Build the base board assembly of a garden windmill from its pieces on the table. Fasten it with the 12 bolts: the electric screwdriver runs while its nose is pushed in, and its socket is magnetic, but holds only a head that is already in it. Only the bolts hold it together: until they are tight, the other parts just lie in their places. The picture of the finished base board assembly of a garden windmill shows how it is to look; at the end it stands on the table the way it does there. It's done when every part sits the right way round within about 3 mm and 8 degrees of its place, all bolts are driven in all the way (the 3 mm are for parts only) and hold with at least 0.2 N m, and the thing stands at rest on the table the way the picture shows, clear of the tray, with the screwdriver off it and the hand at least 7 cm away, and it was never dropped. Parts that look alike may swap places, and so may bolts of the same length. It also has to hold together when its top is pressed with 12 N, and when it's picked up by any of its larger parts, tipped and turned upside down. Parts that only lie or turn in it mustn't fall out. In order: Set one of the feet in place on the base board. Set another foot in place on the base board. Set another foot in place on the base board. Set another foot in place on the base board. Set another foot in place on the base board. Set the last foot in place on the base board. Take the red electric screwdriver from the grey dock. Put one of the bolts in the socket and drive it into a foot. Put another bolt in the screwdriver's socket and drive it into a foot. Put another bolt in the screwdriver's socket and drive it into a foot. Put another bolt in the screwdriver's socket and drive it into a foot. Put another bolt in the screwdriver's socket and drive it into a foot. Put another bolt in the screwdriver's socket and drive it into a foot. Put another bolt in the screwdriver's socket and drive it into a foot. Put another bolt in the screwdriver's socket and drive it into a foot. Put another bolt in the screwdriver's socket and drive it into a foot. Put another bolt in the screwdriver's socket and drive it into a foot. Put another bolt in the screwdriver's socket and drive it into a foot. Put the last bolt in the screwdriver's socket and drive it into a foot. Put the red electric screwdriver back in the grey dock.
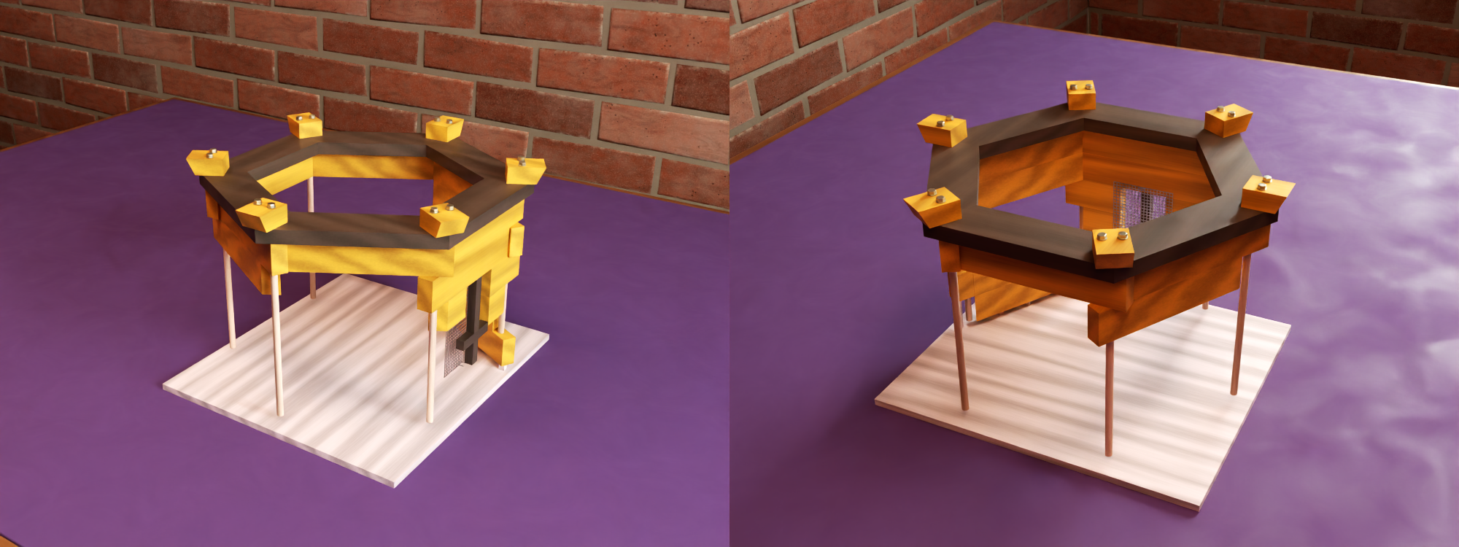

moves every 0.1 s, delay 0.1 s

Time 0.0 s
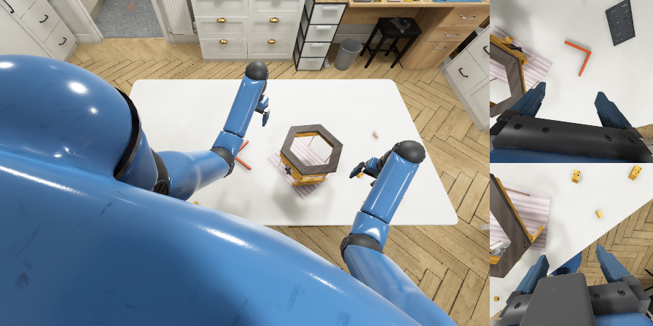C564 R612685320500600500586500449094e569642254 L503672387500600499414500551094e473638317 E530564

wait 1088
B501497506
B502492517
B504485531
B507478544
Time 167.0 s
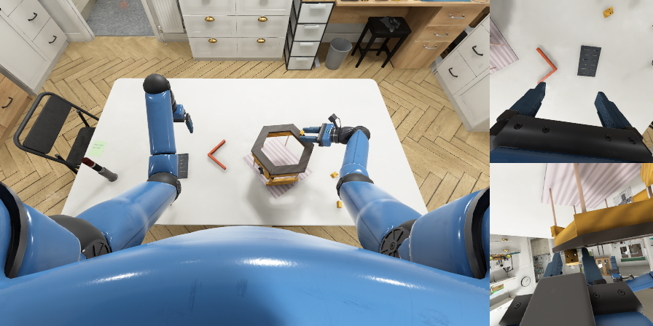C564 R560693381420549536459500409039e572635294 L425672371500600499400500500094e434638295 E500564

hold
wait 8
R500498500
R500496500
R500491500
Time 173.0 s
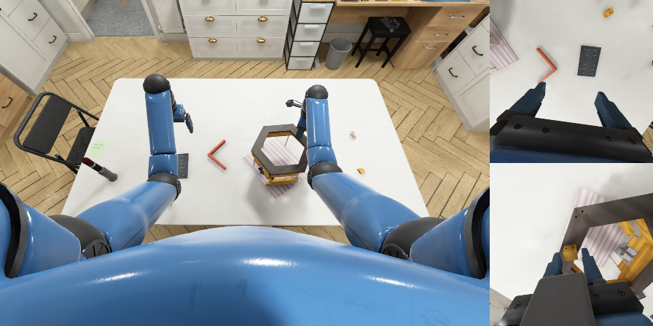C564 R558692382500600500459500409039e552633302 L425672371500600499400500500094e434638295 E500564

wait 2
R500499500500500500460
hold
R500500500
hold
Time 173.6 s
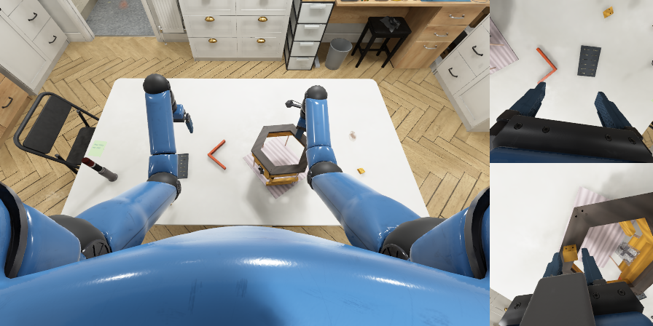C564 R557693382500600500459500409039e552633302 L425672371500600499400500500094e434638295 E500564

hold
hold
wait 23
R500499500
R500496500
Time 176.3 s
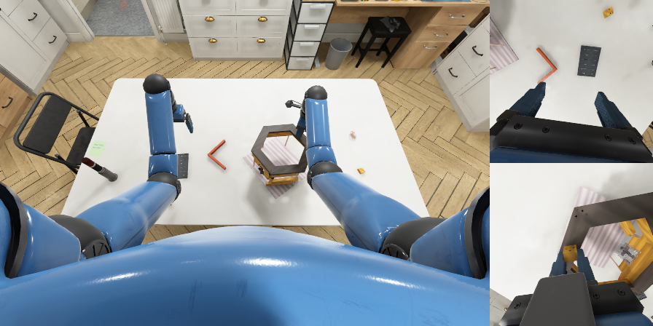C564 R557693382500600500459500409023e552633302 L425672371500600499400500500094e434638295 E500564

R500492500
R500488499500499499500
R499484498500496498500
R498485495499489496500
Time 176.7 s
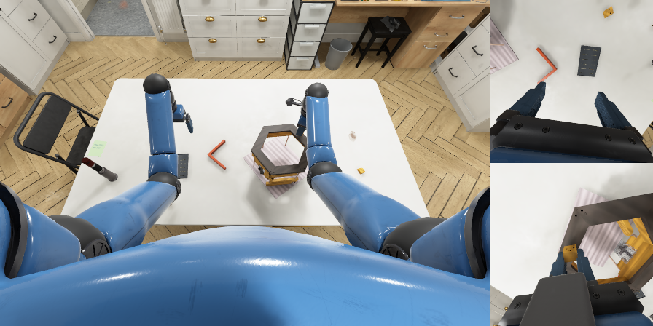C564 R557689382501600500460500408023e551633302 L425672371500600499400500500094e434638295 E500564

R496488491498483493500
R495494488497477491500
R494499486496472489500
R494501485495470488500
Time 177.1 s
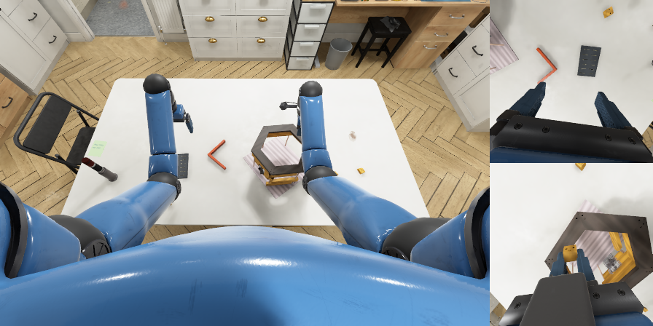C564 R556685378510599499483501401023e548635300 L425672371500600499400500500094e434638295 E500564

R493501484494469487500
R493500485494469487500
R493500485493470487500
R493501486492470487500
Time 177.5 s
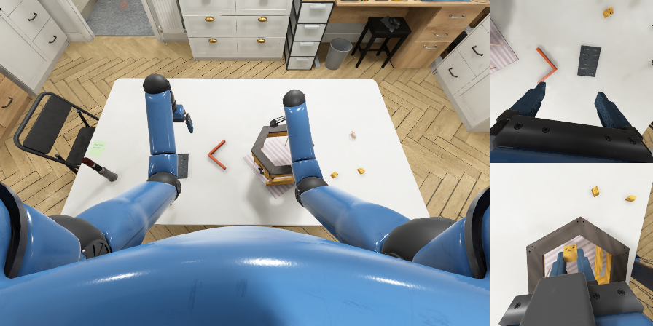C564 R553686371532595501534489407023e543639293 L425672371500600499400500500094e434638295 E500564

R493501487491470487500
R493500487491471487500
R493501486490471487500
R494501487490471486500
